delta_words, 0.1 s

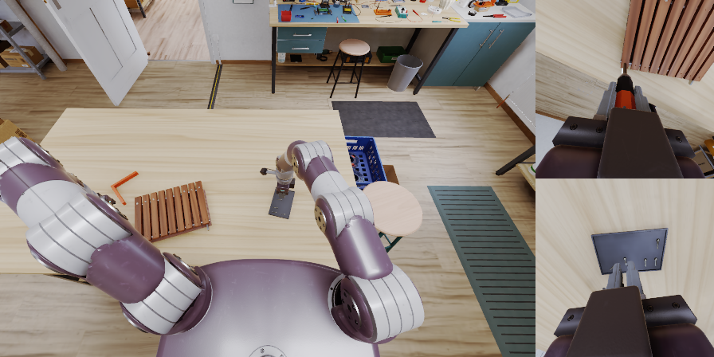R 67 888 506, 0 100 -1, -15 -1 -99, 12. L -533 734 309, 1 100 -1, 95 -1 31, 31. Base. Camera 1713, 0 83 55, 100 0 0

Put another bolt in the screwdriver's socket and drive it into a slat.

R right 0 tipaway 0 L down 1 tipaway 0 close 31 B500500500
